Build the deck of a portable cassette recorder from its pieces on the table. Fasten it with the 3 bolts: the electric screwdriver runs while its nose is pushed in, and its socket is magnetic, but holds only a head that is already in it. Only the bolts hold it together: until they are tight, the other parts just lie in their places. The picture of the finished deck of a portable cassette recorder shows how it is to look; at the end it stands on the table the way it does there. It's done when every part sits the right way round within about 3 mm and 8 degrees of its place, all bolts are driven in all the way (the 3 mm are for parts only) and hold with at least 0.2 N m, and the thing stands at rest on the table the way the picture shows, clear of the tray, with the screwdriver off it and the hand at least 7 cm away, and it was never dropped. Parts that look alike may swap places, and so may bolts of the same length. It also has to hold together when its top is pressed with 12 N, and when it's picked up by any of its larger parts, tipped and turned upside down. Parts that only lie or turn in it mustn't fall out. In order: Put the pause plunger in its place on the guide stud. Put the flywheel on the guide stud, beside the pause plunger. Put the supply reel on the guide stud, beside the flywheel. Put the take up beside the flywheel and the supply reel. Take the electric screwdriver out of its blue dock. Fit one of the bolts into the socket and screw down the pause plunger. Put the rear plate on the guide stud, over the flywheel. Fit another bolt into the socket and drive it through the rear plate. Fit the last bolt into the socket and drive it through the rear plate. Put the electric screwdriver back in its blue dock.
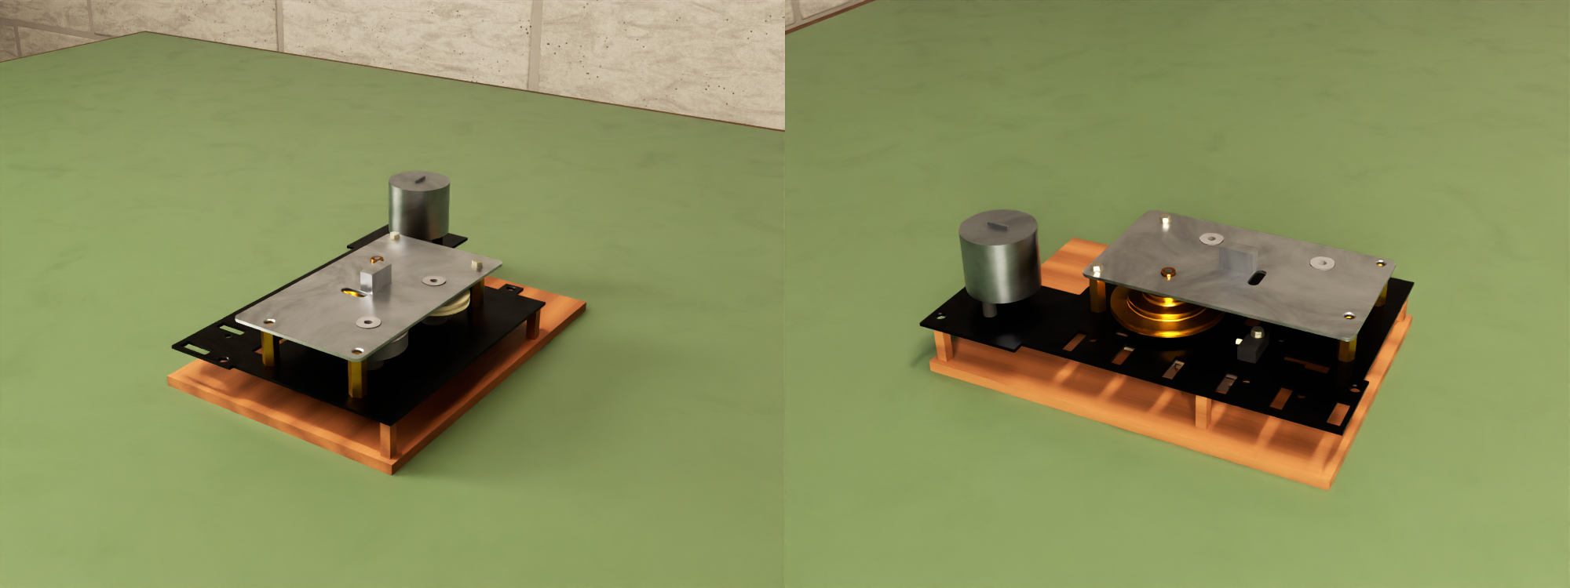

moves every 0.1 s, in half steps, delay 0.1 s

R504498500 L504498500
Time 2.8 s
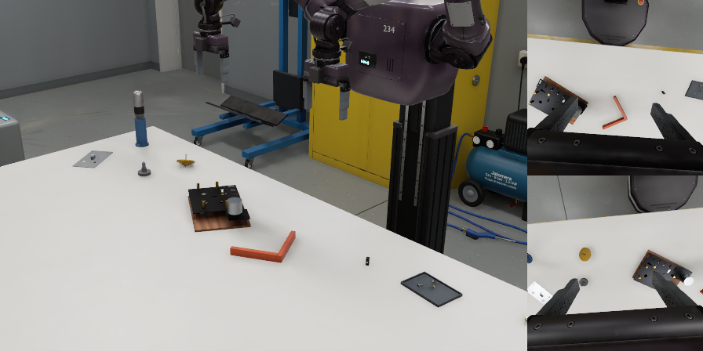C523 R461628733500600500566500425110e504549793 L538629654500600500567500425110e602538619

hold
L502500499
L502500499
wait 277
R503498501
R501500504
R499502509498498501500
R498502516496496501500
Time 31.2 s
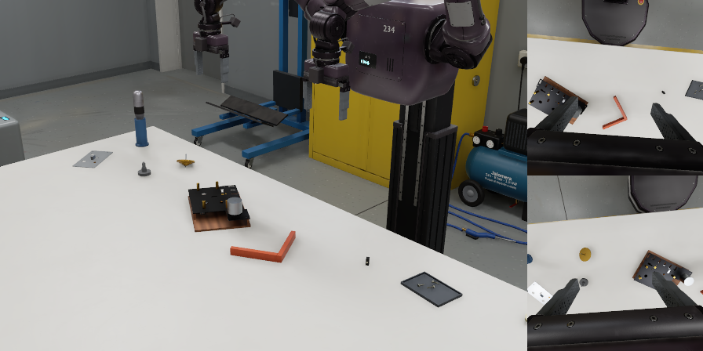C523 R461628733500600500567500425110e504549794 L538629653500600500567500425110e602538619

R497504520496494501500
R497510525496494500500e506510515
R496514527496492500500
R497516527496488500500
R500522528494486500500
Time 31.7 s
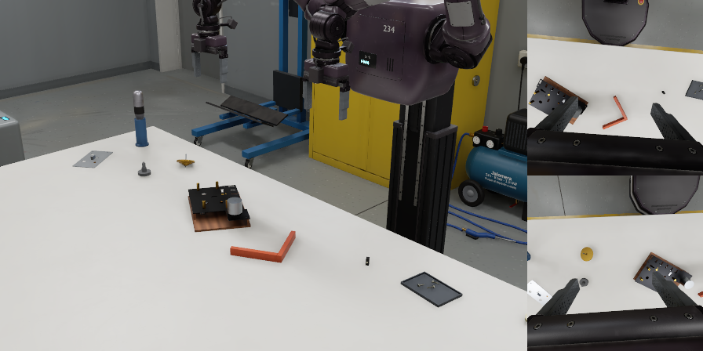C523 R459631739501600495572496430110e506554800 L538629653500600500567500425110e602538619

R500528528492484501500
R503534525491482499500e504538526
R507538519492478497500e500544522
R511542511491474499500e496550519
R513546501491470499500e494554517
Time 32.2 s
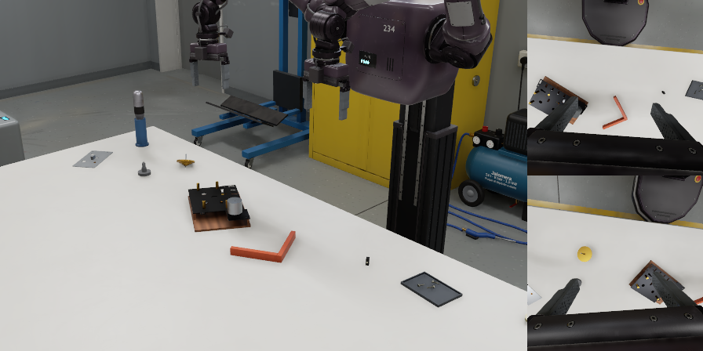C523 R459642746504599486585489448110e508566808 L538629654500600500567500425110e602538619

R516550492489466500500e489556511
R520552484489462500500e485560506
R522550474489458500500e480560499
R523550465490456502500e477558491
R525548458491452504500
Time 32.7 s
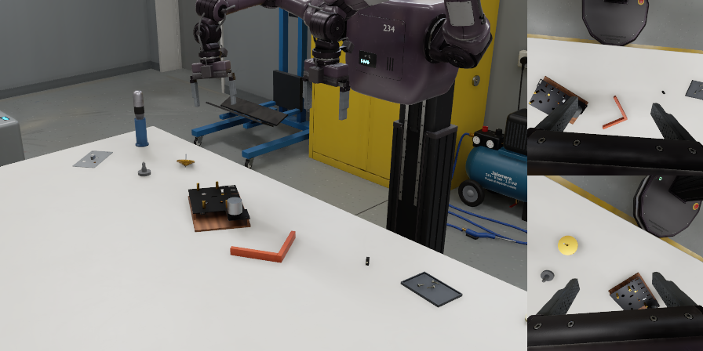C523 R463655741511597480597485480110e505581809 L538629654500600500567500425110e602538619

R526542451493450505500
R526538449494448507500
R524532450494446507500
R520528452495444508500e467532465
R518522452495444510500e466516462 Le496500501
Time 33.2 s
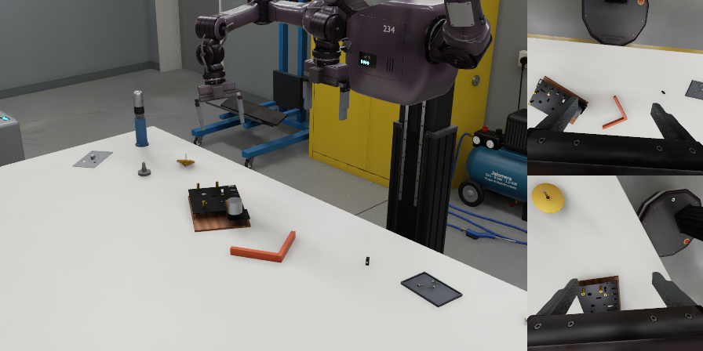C523 R469666728516597480595490531110e496591802 L538629653500600500567500425110e602537618

R516518458499446513500
R515508456501438515500e463502454
R508502460502440516500
R504506471504450516500e472490461
R501506480505456513500e478486464
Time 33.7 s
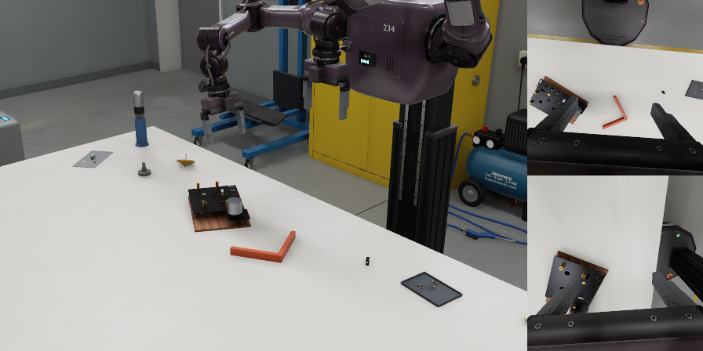C523 R472671717513598488568500573110e489592792 L538629653500600500567500425110e602537619

R496498484505462513500e481484467 Le498504501
R496500491507466512500
R495496491507468512500e486486473
R493494494505474509500
R494496496505480507500e490484480
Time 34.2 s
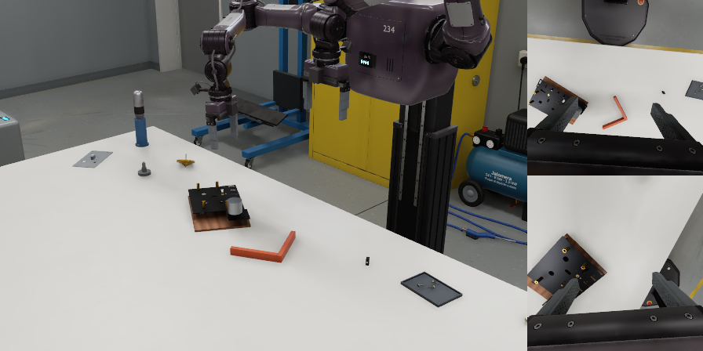C523 R470671713504600497538501592110e485588785 L538629653500600500567500425110e602537619

R495498498505484507500 Le498504501
R496496500502488506500e495490487
R500496500501492504500 Le501504502
Re497492493
Le501508502
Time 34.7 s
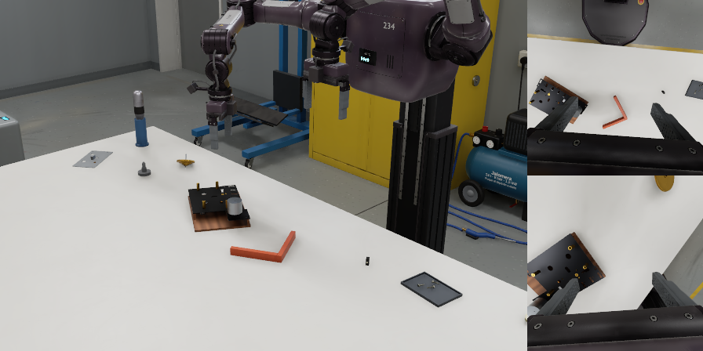C523 R468671713500600500527500596110e484587783 L538630653500600500567500425110e602537618

Re498492494
Le501506502
Re498494494
Le501506502
Re498494494
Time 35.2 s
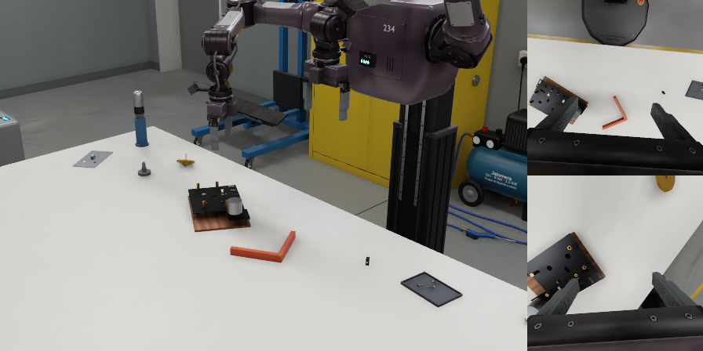C523 R468670713500600500527500596110e484586783 L538629653500600500567500425110e602537619

hold
hold
hold
R503498501 L504500499500498500460
R500498511 L506506493500492500500
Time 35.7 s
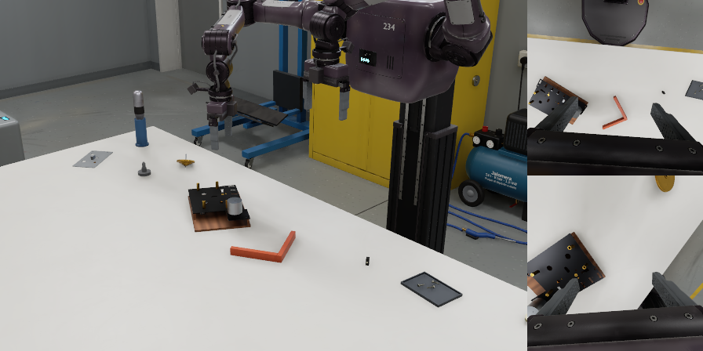C523 R468671713500600500527500596110e484586783 L538630653501600500567499426110e602537618

R493498522 L510514486500482500500
R488498537e511492524 L516530475501468502500
R484498549 L520544462501456502500e508530469
R484500549e518500531 L524556452500442500500
R490500542 L527564447500434500500
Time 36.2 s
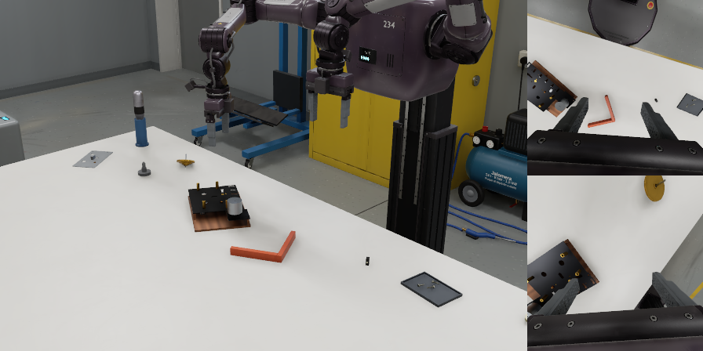C523 R465671722500600500527500596110e488586791 L541638646500600500585500448070e604543611

R494498524 L525564443498432501500
R501502513 L527566442498432501500
L525566443498432501500
L524566446500432500500
L525566448500432500500
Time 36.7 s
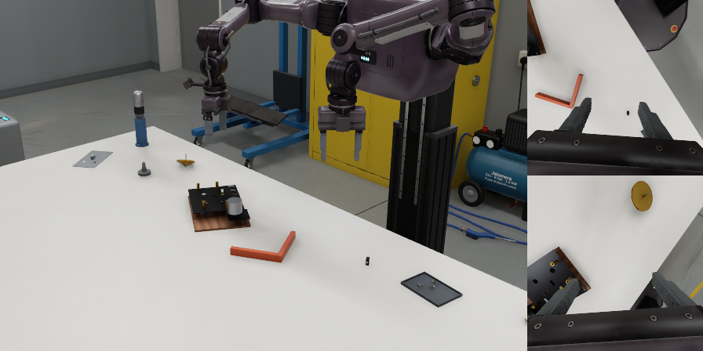C523 R463671727500600500527500596110e490586794 L547657631501600500599499512070e608556602

L529566448498432501500
L529566448498432501500
L528564449499432503500
L528564449499432503500e531562480
L527564447500434500500
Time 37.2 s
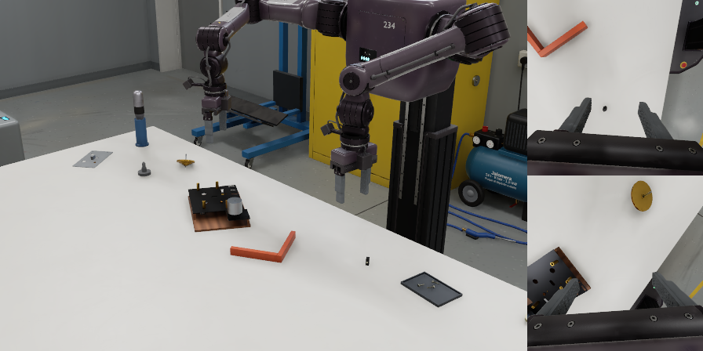C523 R463671727500600500527500596110e490586794 L554675616500600500571500571070e616571595

L526568445500442500500e525560488
Re495496493 L523570444499454503500e524564491
L523566453500468500500e522562491
L520556462500482500500
L514540475
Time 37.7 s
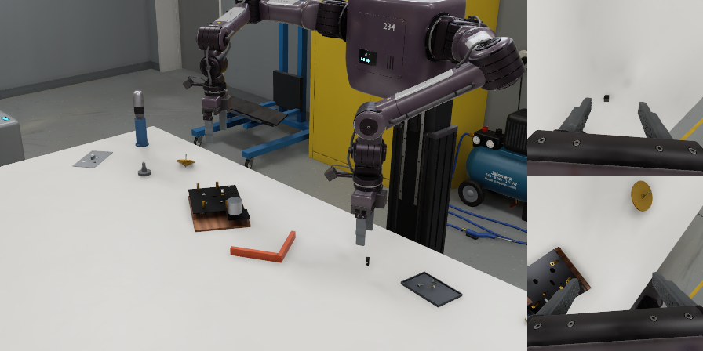C523 R463671727500600500527500596110e490585794 L560694602501600500533499594070e622586593

L507522485498498501500
L504508494
hold
L500498500
hold
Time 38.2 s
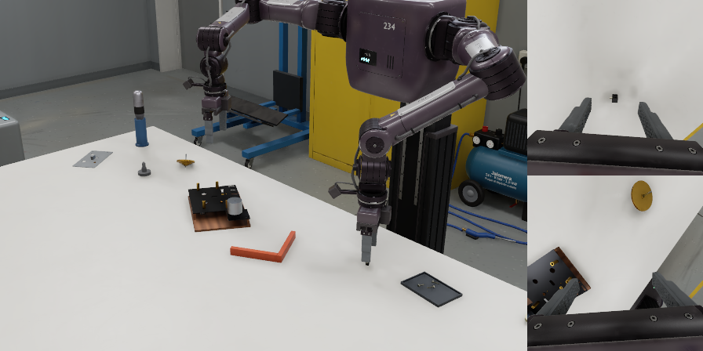C523 R463671727500600500527500596110e490586794 L562699599501600500531500595070e622587593

hold
hold
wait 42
L503500501501500502460
L499500503
L494500502500498500500
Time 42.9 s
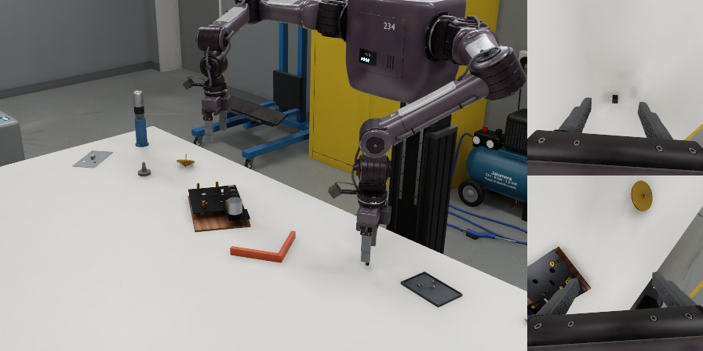C523 R463671727500600500527500596110e490586794 L561699599500600500531500595070e622587593

L491510504500496500500
L491522504500494500500
L494530502
L498532501
L503526501
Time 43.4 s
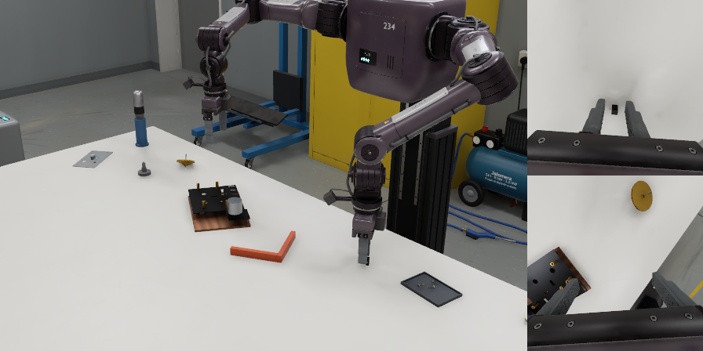C523 R463671727500600500527500596110e490586794 L559705599501600500528500596030e618591593

L503512501
L502504499
hold
hold
hold
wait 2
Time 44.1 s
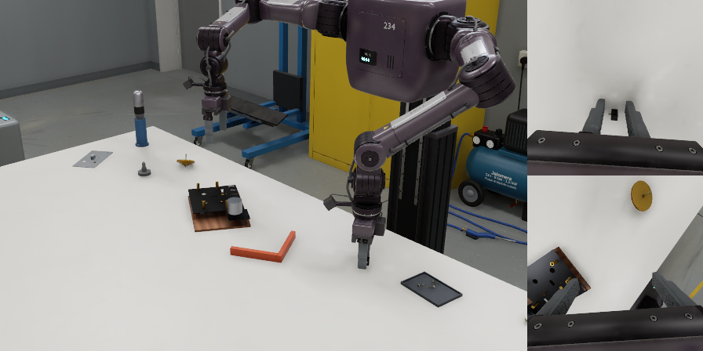C523 R463671727500600500527500596110e490585793 L559707600500600500528500596030e618592593

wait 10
L502500499
L502488499
L503478501
L503482501
hold
hold
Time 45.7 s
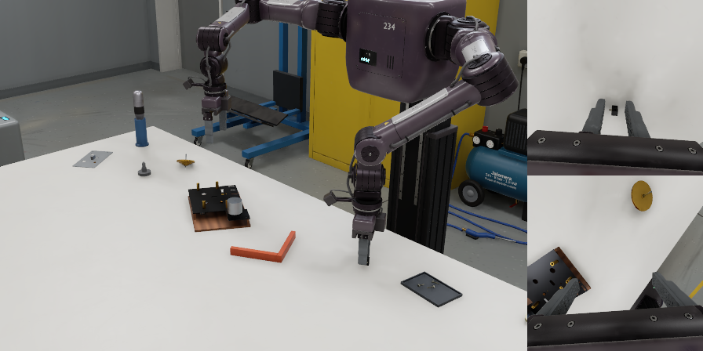C523 R463671727500600500527500596110e490586794 L559704599500600500528500596030e619590593

L503500501500500500470
hold
hold
L502498499
hold
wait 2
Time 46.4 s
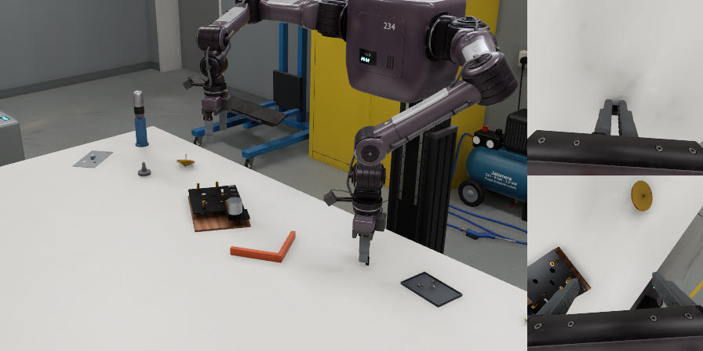C523 R463671727500600500527500596110e490585794 L559704599500600500528500596009e619590593

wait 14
R504496499500500500460 L503496501
R506490493497498497460 L503490501
R513484482493494494460 L502478499
R523484465485488489500 L502462499
R533486447476482481500 L501448502500498500500
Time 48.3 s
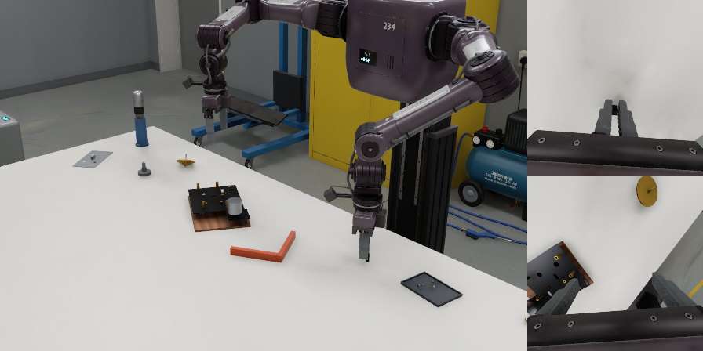C523 R467668721507599492520507598095e490585793 L559697599500600500528500596009e620588593

R543488428465474475460 L497436503500494500500
R549490415458470473460 L492432507500484500500
R552494412454470475460 L485442516500470500500
R553494409450470476460 L475454525499458498500
R553492409448472477500 L466466530499444498500
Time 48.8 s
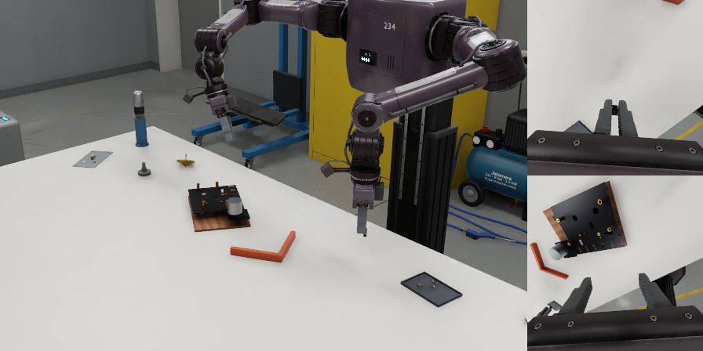C523 R479666699533586462501540592056e488587791 L555683603500600499507500600009e621583593

R551488410447474480500 L463474533500436500500
R551488410444476483500 L462478536501432502500e459498505
R553488409440478484500 L463478538501432502500e452484510
R552490412440482484500e484538463 L463478538500432500500
R551490414441484486500 L463476538500432500500e450480515
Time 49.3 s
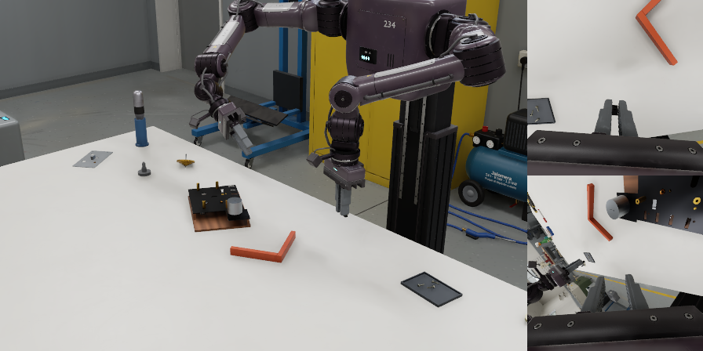C523 R492664674557551436493581558030e484593784 L544677613501600500446501584009e610581595

R546484412437488488500 L460472537500432500500e449470517
R543488417440492489500 L463476533500432500500e452474520
R540488427445496491500e496566444 L463474533500430500500e454476520
R535490440454498492500 L464474535500432500500e455478522
R525492458468500495500 L463476538501432502500e455480523
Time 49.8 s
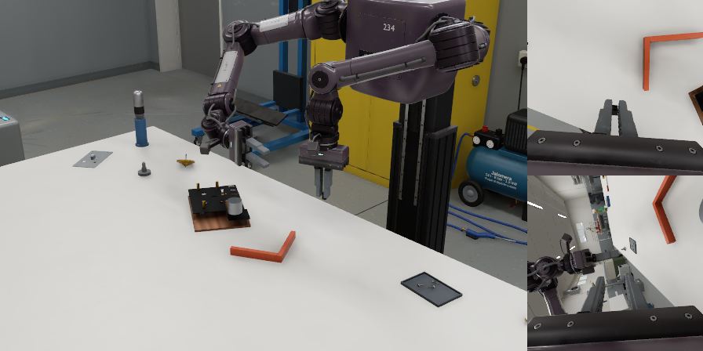C523 R503660653566508426498600509030e482609770 L533669622501600500406501533009e598573600

R517496476481500496500 L463480538500432500500e456484525
L461476538500432500500
R503500497497502499500 L463474538500432500500e457486527
L462476534501432502500e458482531
L463478531501434502500e461482532
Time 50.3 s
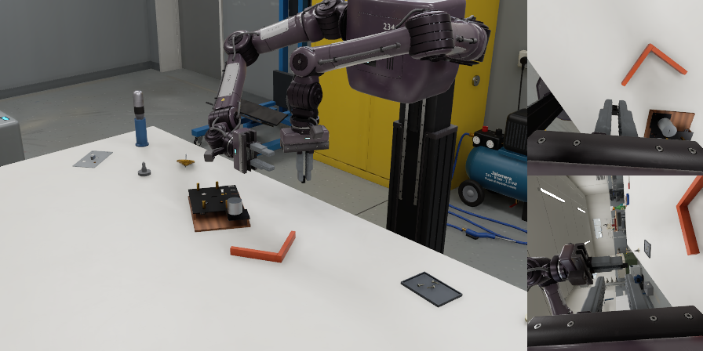C523 R505660650566500425500600500030e483613767 L522663633500600500405500468009e586569607

L470482529500442500500
L476484522500452500500e472498521
L485490516500466500500
L491492510501482502500e486492514
L498496505501492502500
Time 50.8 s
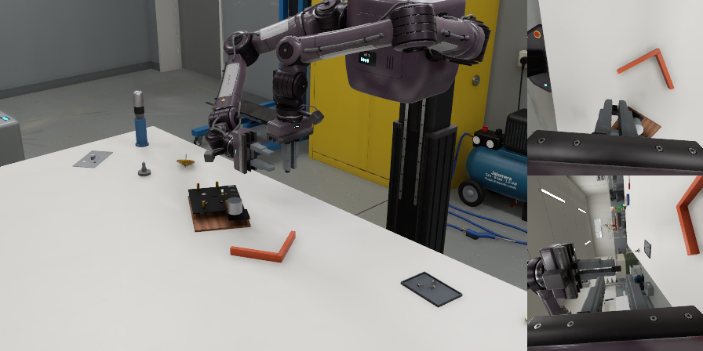C523 R505660650566500425500600500030e483613767 L515660638500600500424500435009e580566612

hold
hold
hold
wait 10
R506498498
R509496495
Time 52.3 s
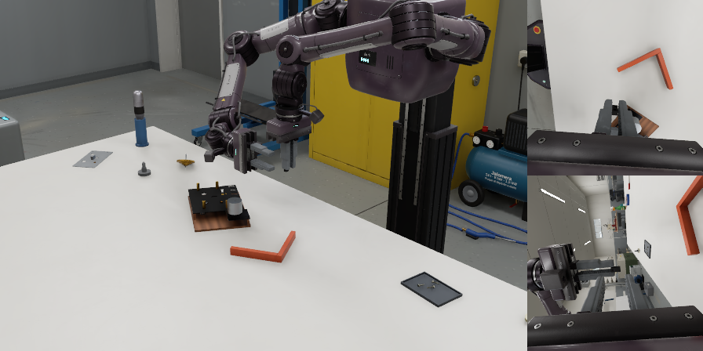C523 R505660650566500425500600500030e483613767 L515660639500600500425500434009e581566613

R517496487
R524496478
R528498472
R527498470
R525498475501500502500
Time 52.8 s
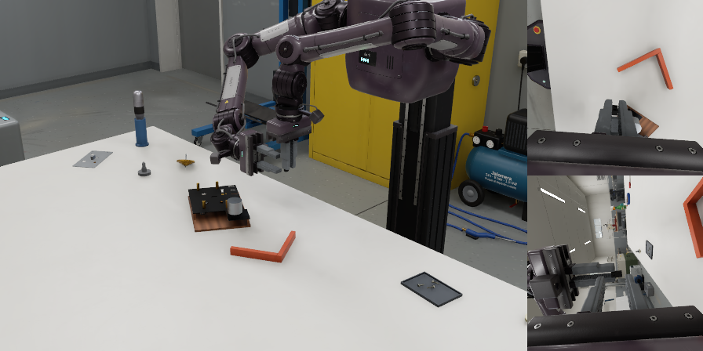C523 R511660643566500425500600500030e483615763 L515660638500600500425500434009e581566613

R521498481
R515500488
R510500492
R507498495
hold
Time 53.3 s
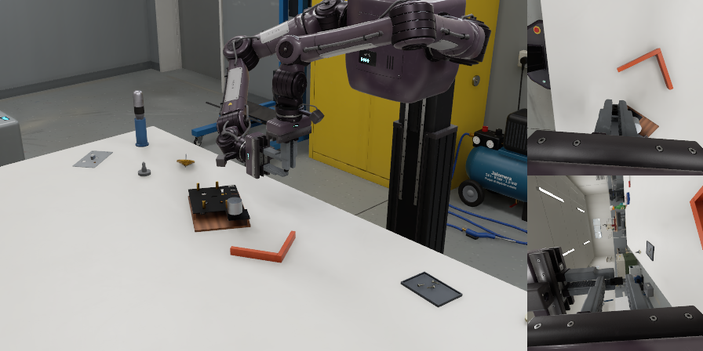C523 R513660640566501425500600501030e483616761 L515660638500600500425500434009e580566613

R504498500500500500470
hold
hold
R504498499
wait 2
L502500499500500500500
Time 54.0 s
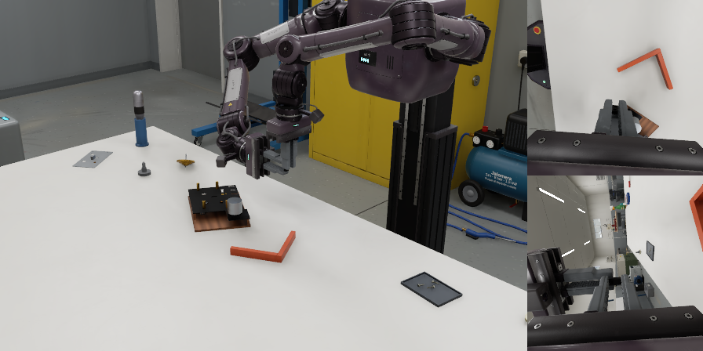C523 R513660640566501425500600501018e483616761 L515660638500600500425500434009e581566613

hold
L503502501
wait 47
L503500501500500500514
L503500501500500500510
hold
hold
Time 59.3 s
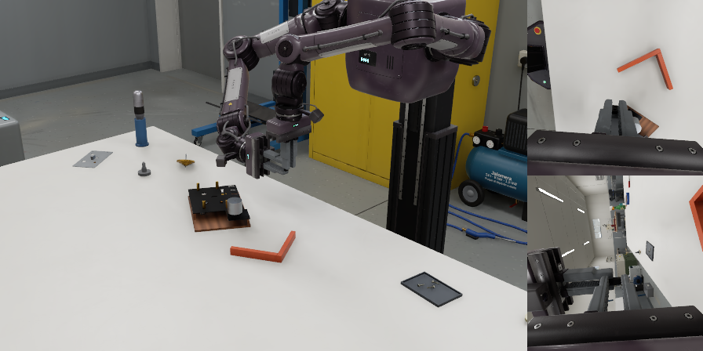C523 R513660640566501425500600501018e483616761 L515660638500600500425500434021e580566613

L504500500
R501500502 L509500495
R498500505 L515500488
R492500512 L528500472
R486500518 L542502458
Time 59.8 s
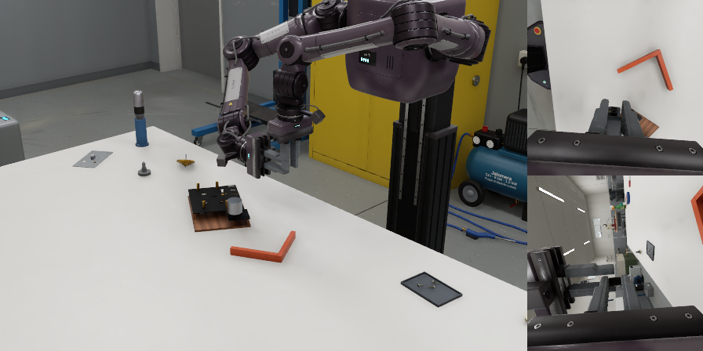C523 R512660641566501425500600501018e483615761 L517660636500600500425500434019e583566611

R487502518506500498500 L550498447
R484504521514500497500 L557496437
R483506524526500496500 L557498442e554492473
R482510526540502493500 L548500452
R478514528554506490500 L533500468
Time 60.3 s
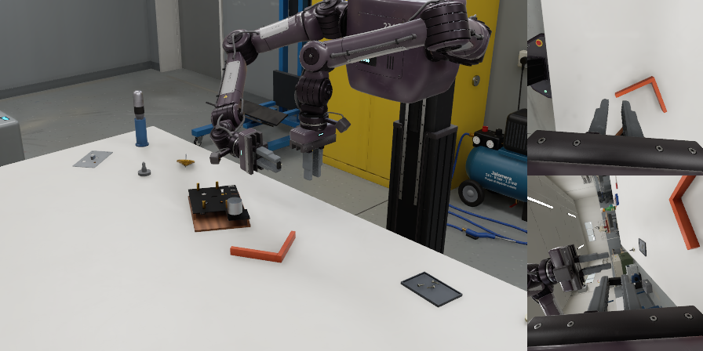C523 R507662647565513425504598520018e482610766 L531660621500600500425500434019e598565602

R475518531564510488500 L521500481
R474518532566516488500 L509500490
R472520534565520490500
R474520533563522491500 L503498501
R474518533563526491500
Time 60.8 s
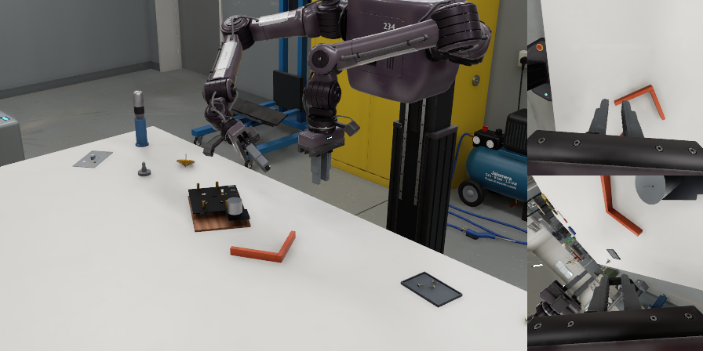C523 R500667656557549434523567570018e481600771 L533660618500600500425500434019e601565601

R474518533562532493500
R474518533561534496500e492472486
R474516533558538499500 Le496502501
R472516534556542502500e493480477
R473516536555544503500
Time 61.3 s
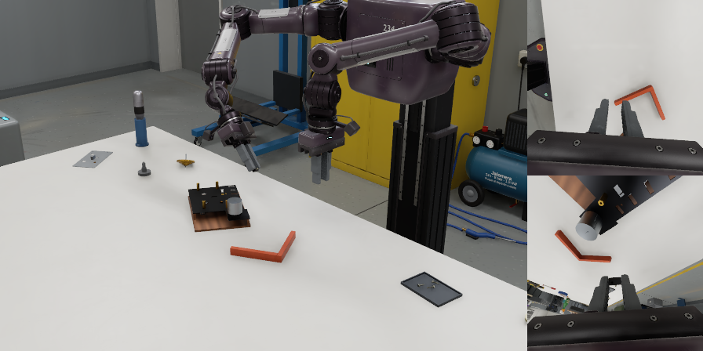C523 R491672665540579454554521582018e479593768 L533660618500600500425500434019e601565601

R473518536551546504500
R472514534548548507500
R474514538547552512500
R473512536542552516500
R473514536539552517500
